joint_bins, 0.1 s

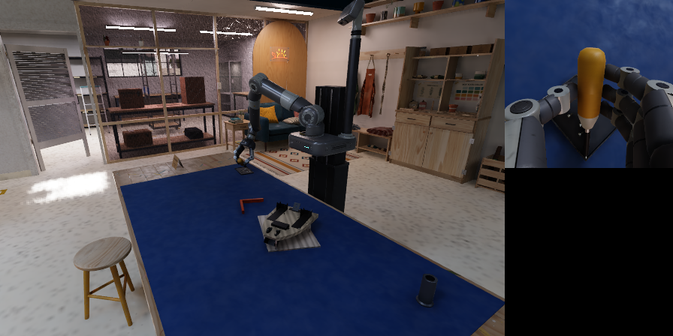R joints 61 58 -30 101 48 79 -110, 267 -468 86, 54 24 -81, 62 -76 19, 28, tips 0 -26 174, 30 26 178, 0 26 177, -30 26 177. Torso joints 820. Base. Camera 1134 1188 690, -47 -82 -33, -86 50 -2

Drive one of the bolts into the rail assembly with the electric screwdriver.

125 132 126 117 112 137 138 23 128 128 128 128 128 128 128 128 128 128 128 128 128 128 128 128
